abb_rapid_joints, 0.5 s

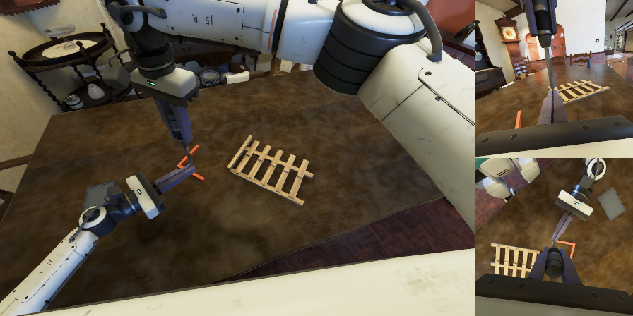R joints 100 -8 -91 60 -81 93 -77, 481 90 285, 0 0 -100, 57 82 0, 29. L joints -3 38 -23 102 -58 29 -92, 475 98 138, 57 -81 -12, -82 -57 0, 2. Torso joints 409. Base. Head -7 53. Camera 144 -9 610, 60 -8 -80, -13 -99 0
T_ROB_R: MoveAbsJ [99.7,-7.7,-90.6,60.3,-80.8,93.2,-77.4], vmax, fine, tool0;
T_ROB_R: g_MoveTo 29.0;
T_ROB_L: MoveAbsJ [-2.9,37.7,-23.0,101.6,-58.4,29.4,-92.1], vmax, fine, tool0;
T_ROB_L: g_MoveTo 1.7;
Set_torso [408.5];
Set_base [0.0,0.0,0.0];
Set_head [-7.3,52.7];

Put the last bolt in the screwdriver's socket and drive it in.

T_ROB_R: MoveAbsJ [100.0,-6.6,-90.4,61.3,-80.6,93.5,-77.4], vmax, fine, tool0;
T_ROB_R: g_MoveTo 0.0;
T_ROB_L: MoveAbsJ [-4.5,38.3,-21.4,102.1,-57.5,30.3,-92.8], vmax, fine, tool0;
T_ROB_L: g_MoveTo 16.7;
Set_base [0.1,0.0,0.0];
